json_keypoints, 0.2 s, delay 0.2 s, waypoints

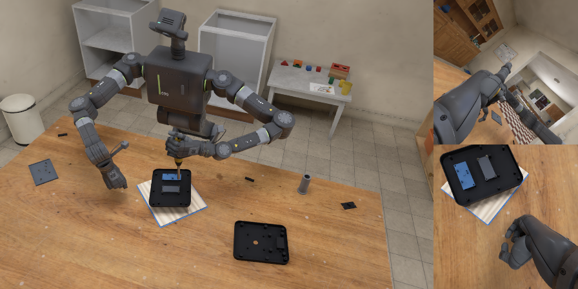R 479 -90 84, -55 -33 -77, 39 71 -58, 4, tips 17 33 107, 18 60 108, 7 43 74, -10 40 66, -21 39 60. L 427 111 343, -24 -96 13, -96 21 -19, 0, tips 66 -95 80, 22 -40 76, 5 -38 75, -11 -38 75, -29 -45 74. Base. Camera 1317 509 1126, -75 -17 -65, -28 96 7
{"right": {"points": [544.1, -49.5, 176.2, 474.1, -97.9, 90.8, 483.1, -81.1, 77.1], "thumb": [17.1, 33.2, 106.5], "index": [18.1, 60.1, 107.6], "middle": [6.5, 43.4, 74.5], "ring": [-9.7, 39.9, 66.0], "little": [-21.0, 38.8, 59.9]}, "left": {"points": [455.9, 226.8, 328.1, 417.4, 113.5, 341.4, 436.5, 109.2, 345.3], "thumb": [66.2, -94.7, 79.5], "index": [21.7, -40.1, 76.2], "middle": [4.7, -37.7, 75.0], "ring": [-11.1, -38.3, 74.6], "little": [-28.7, -44.9, 74.3]}, "base": [0.0, 0.0, 0.000]}

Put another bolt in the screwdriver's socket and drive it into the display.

{"right": {"points": [552.6, -105.7, 156.9, 463.2, -137.9, 82.6, 477.7, -129.1, 65.2], "thumb": [17.1, 33.3, 106.5], "index": [17.2, 60.9, 107.9], "middle": [6.5, 43.4, 74.6], "ring": [-9.8, 39.9, 65.9], "little": [-20.8, 38.7, 59.9]}, "left": {"points": [456.5, 226.7, 329.0, 417.8, 113.4, 341.9, 436.9, 109.1, 345.8], "thumb": [64.0, -96.2, 79.6], "index": [22.3, -40.7, 71.7], "middle": [4.7, -38.5, 69.4], "ring": [-11.2, -39.1, 70.0], "little": [-28.9, -45.5, 72.9]}, "base": [0.0, -0.1, 0.000]}
